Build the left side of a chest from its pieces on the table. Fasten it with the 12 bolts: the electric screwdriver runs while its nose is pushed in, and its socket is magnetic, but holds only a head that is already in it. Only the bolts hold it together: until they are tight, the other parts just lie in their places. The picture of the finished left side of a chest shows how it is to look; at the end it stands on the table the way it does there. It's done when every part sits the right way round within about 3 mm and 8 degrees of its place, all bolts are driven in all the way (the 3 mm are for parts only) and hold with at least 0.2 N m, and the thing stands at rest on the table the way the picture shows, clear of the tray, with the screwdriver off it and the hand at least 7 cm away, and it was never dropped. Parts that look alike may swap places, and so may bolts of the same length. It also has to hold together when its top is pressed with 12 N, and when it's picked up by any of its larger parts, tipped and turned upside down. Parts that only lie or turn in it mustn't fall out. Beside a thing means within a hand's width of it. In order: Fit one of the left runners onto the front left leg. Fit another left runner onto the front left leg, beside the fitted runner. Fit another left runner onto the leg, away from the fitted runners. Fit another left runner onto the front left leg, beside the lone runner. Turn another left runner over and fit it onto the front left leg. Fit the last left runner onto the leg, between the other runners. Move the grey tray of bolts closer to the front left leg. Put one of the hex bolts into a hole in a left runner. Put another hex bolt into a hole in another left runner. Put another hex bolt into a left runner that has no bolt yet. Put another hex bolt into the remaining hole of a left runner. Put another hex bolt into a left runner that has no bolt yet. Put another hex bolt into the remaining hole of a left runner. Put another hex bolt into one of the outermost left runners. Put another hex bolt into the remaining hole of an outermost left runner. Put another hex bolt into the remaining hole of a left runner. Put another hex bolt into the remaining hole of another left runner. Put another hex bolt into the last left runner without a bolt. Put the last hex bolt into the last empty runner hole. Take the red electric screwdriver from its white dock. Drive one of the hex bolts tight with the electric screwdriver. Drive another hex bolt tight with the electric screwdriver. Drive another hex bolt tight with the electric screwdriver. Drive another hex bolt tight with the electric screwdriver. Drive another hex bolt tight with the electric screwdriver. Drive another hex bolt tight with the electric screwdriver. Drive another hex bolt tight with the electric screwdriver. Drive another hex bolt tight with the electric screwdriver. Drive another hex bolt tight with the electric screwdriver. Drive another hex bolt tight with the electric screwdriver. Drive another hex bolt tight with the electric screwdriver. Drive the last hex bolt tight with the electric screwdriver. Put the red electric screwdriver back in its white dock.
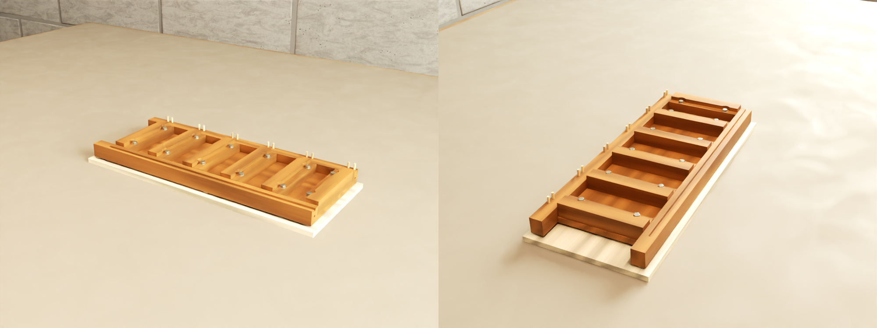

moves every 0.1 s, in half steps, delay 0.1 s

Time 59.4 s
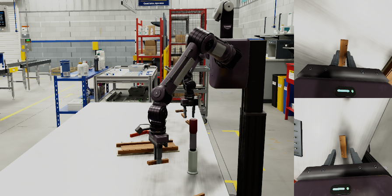C511 R569635767500600500597500522047e595532829 L511631572500600500469500595021e558504587

L504398502e533436514
L501398503
L501396503
L502394501
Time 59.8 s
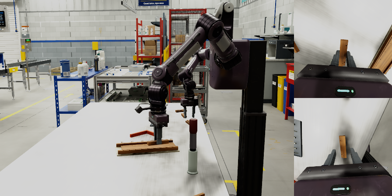C511 R570635767500600500597499522047e595532829 L511609572499600500469500595021e567490588

L503396499e538460509
L501398498e539472501
L500400500e535478501
L501410503500500500500
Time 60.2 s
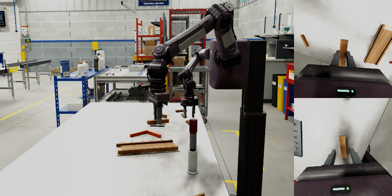C511 R569635767500600500597500522047e595532829 L511586572499600500469500595021e577480590

L502428501e515484510
L502448501
L501466503e503498499
L502480501
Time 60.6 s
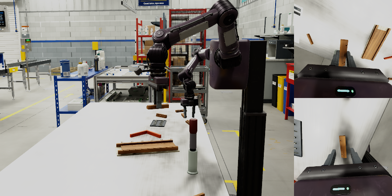C511 R570635767500600500597500522047e595532829 L511572572499600500469500595021e582476591

hold
hold
hold
hold
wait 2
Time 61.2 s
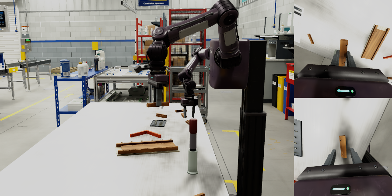C511 R569635767500600500597500522047e595532829 L511571572500600500469500595021e583476591

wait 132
B500502500
B500510500
B500521500
B500533500
B500543500
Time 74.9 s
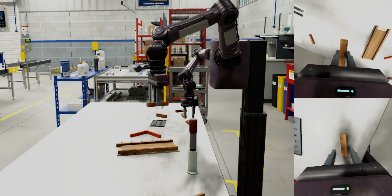C511 R569635764500600500597500522047e595532824 L510570569499600499469501595021e582476586

B500551500
L502500496 B500554500
B500553499
B500550499
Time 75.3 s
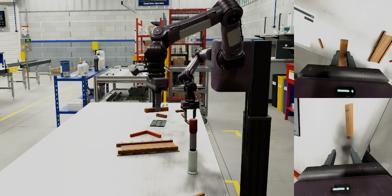C511 R567635741500600500597500523047e593532803 L509571546500600500469500595021e580476565

B500545500
B500537500
B500526500
B500514500
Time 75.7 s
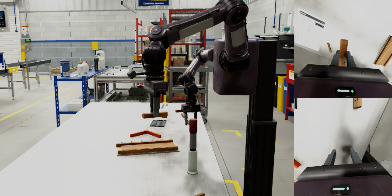C511 R566635721500600501597499522047e592532783 L507571525500600500469500595021e579476545

hold
hold
hold
hold
